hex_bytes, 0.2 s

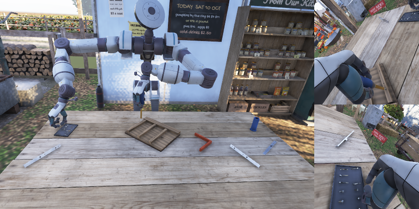R -645 725 1101, 6 100 0, -59 4 -81, 0, tips 24 45 133, 27 72 135, 8 54 93. L -85 561 1183, 17 98 2, 42 -9 90, 22, tips 22 -30 153, 34 -73 154, 10 -71 154. Base. Camera 750, 2 43 90, 100 -5 0

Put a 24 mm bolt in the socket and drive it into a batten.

800800800800800800FFF80080080080080080080080080080180D81B8147EB7FBF0D800800800800800800800800800800800800
